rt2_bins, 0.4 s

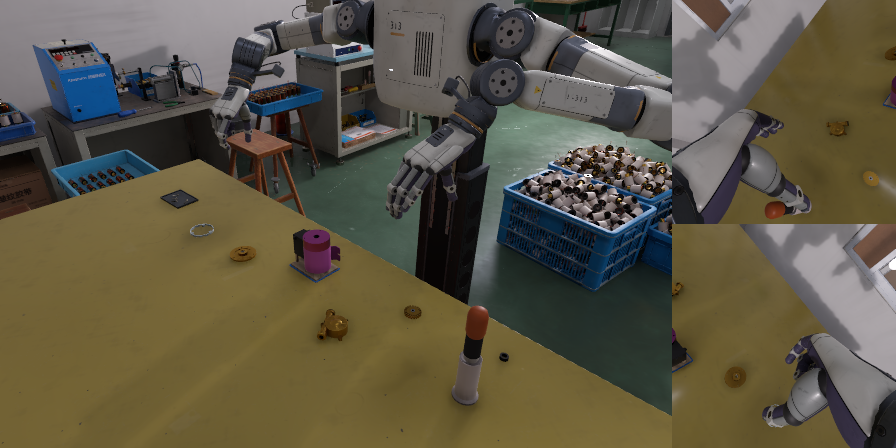R 442 -297 298, 0 0 -100, 96 29 0, 46, tips 15 2 124, 15 83 116, 6 44 74, -10 40 66, -21 39 60. L 430 270 333, 0 0 -100, -91 42 0, 96, tips 15 12 123, 21 -106 124, 4 -106 125, -13 -107 122, -28 -104 102. Base. Camera 1037 692 712, -59 -63 -50, -72 70 -2

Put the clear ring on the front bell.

0 148 87 76 127 128 73 196 129 140 116 130 117 126 128 128 128 128 128 128 128 128 128 128 128 128 128 128 128 0 128 128 128 128 128 128 128 128 128 128 128 128 128 128 128 128 128 128
